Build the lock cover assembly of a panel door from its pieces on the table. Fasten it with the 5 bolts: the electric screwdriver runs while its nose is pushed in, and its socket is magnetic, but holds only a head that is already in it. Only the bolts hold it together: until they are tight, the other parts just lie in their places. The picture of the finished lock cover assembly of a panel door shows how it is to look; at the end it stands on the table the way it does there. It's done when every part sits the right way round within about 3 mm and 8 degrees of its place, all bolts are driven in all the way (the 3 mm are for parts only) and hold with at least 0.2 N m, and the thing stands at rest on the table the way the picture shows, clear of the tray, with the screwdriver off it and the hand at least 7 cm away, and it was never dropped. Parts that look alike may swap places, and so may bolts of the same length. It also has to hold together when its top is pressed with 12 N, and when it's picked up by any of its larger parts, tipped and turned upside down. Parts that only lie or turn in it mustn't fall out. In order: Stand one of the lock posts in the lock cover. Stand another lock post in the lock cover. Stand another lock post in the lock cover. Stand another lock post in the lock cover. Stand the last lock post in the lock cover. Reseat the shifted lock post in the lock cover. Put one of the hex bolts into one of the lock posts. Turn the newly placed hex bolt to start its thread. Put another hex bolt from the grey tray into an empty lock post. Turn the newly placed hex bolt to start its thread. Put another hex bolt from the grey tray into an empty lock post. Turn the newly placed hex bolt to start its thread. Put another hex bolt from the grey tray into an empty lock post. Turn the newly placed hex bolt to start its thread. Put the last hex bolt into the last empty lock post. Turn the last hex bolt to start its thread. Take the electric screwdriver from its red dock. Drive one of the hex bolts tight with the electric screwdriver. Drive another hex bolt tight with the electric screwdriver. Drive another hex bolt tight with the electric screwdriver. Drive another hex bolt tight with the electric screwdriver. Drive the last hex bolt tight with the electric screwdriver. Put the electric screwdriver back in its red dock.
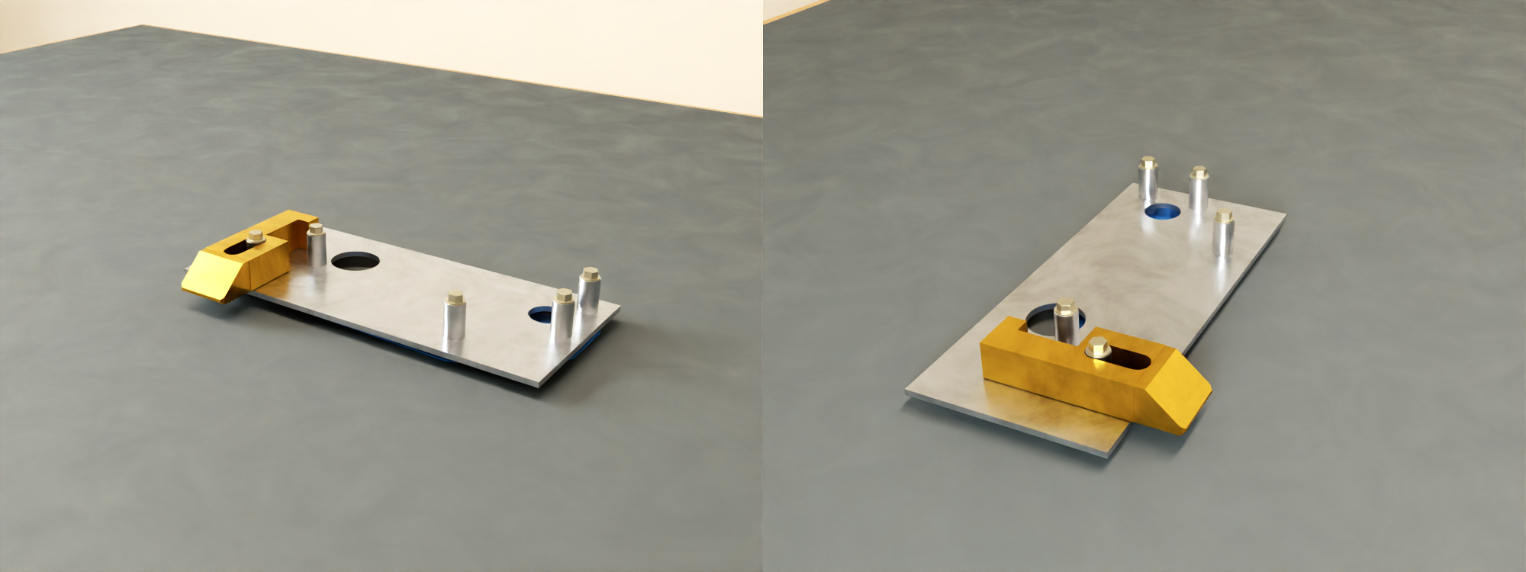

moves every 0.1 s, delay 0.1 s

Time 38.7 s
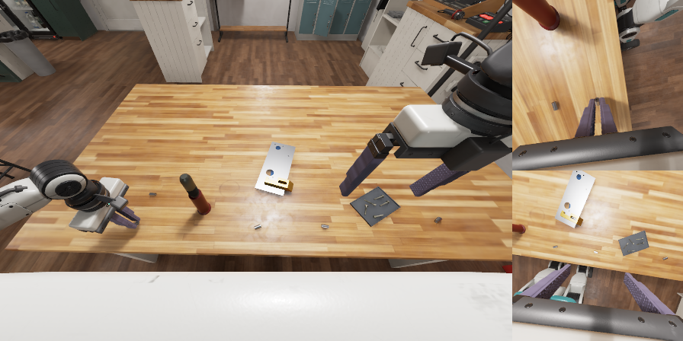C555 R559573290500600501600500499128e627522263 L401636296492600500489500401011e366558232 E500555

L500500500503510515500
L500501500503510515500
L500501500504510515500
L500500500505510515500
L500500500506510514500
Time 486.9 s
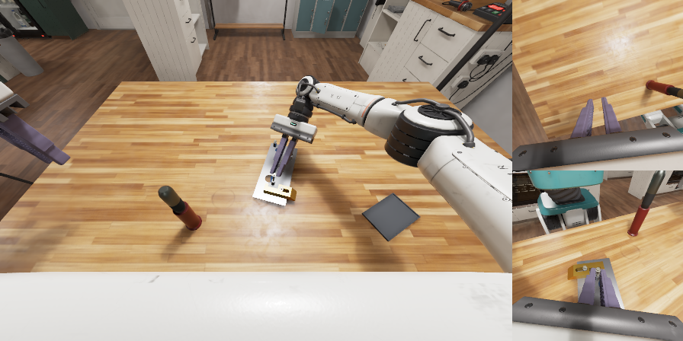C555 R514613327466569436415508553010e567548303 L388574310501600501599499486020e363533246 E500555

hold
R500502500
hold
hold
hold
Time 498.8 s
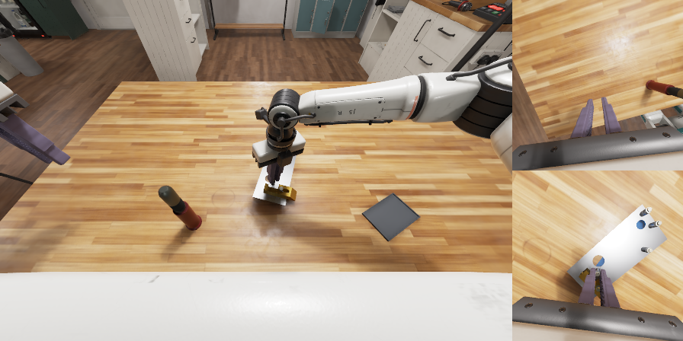C555 R514619326499600501592500539011e582530302 L388574310501600501599499486020e363533246 E500555

hold
R502503499
R502503500
R501503500
R500502500
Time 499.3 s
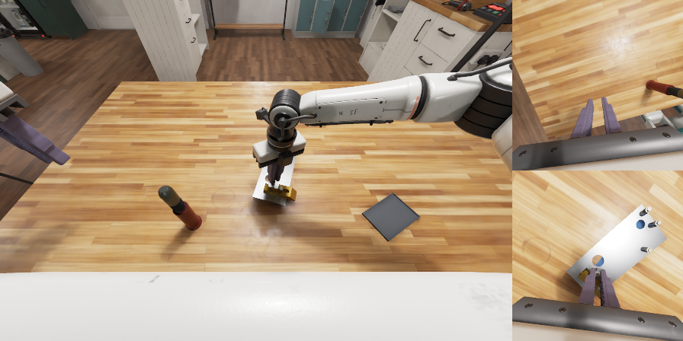C555 R514619326499600501592500539011e582531302 L388574310501600501599499486020e363533246 E500555

R499502500
R498502500
R498502499
R499502499
R500502498
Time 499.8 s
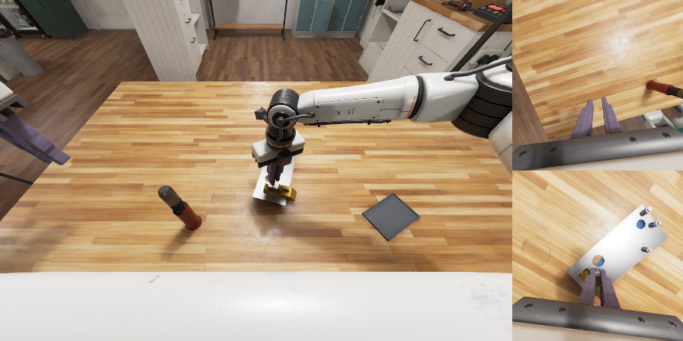C555 R514619326500600501592500539011e582531302 L388574310501600501599499486020e363533246 E500555

hold
R501503499
hold
R501504499499502500500
R501504499499511500500
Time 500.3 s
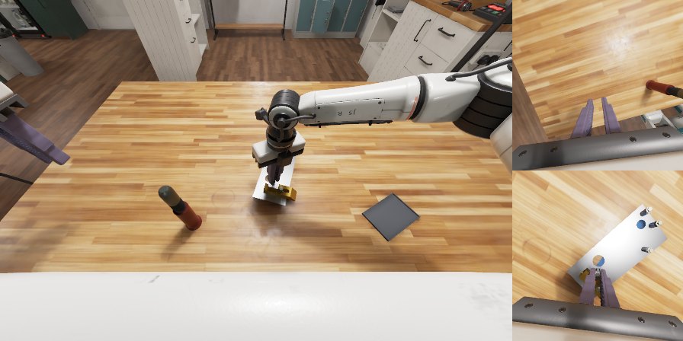C555 R514619325499600501592500539011e582531302 L388574310501600501599499486020e363533246 E500555

R501504499499522500500
R501503499499534500500e499499500
R501503499499544500500 Le500500500
R501503499500548500500
R500503499500549500500
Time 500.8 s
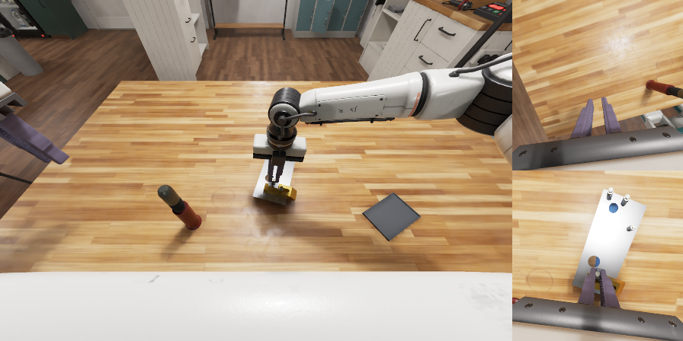C555 R514619325499600501598501481011e582530302 L388573310501600501599499486020e363534246 E500555

R500503499499549500500
R500503498499549500500
R500503498499549500500
R500503499499549501500
R499503500500549501500
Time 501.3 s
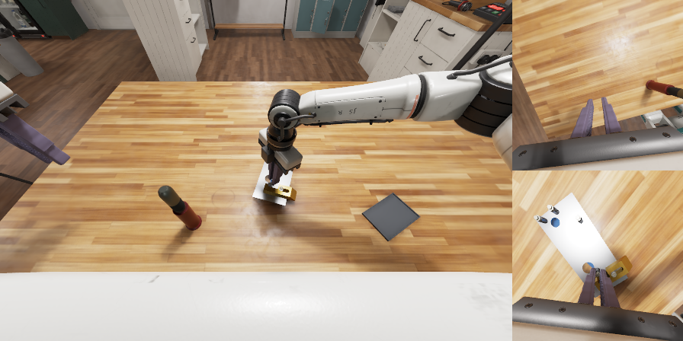C555 R514619325500600501542501409011e582530302 L388574310501600501599499486020e363533246 E500555

R499503500500548500500
R499503500500548500500
R499503500500549501500e500498500
R499503500500549501500
R500503500500549501500
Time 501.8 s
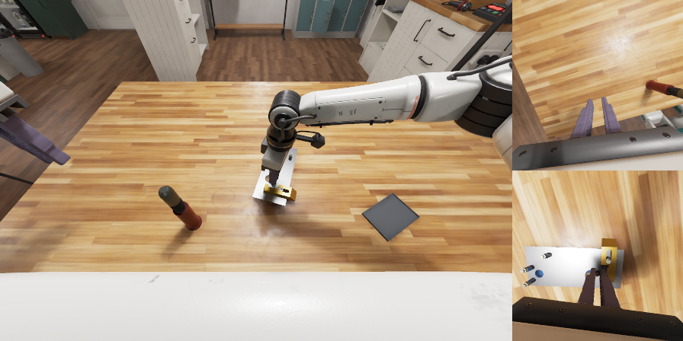C555 R514620325500600501452500412011e582530302 L388574310501600501599499486020e363534246 E500555

R500503500500549500500
R500503500500549500500
R500502500500549500500
R500502500500549500500e499498500
R500502500500549500500
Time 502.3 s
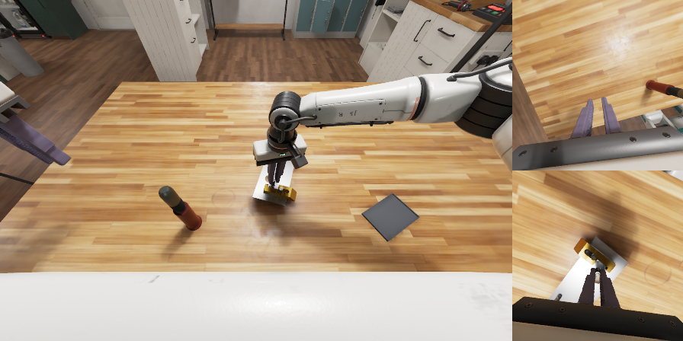C555 R513619325500600501401500487011e582530302 L388574310501600501599499486020e363533245 E500555

R500502500500549500500
R500502500500549500500
R500502500500549500500
R500502500500549500500
R500502499500547500500
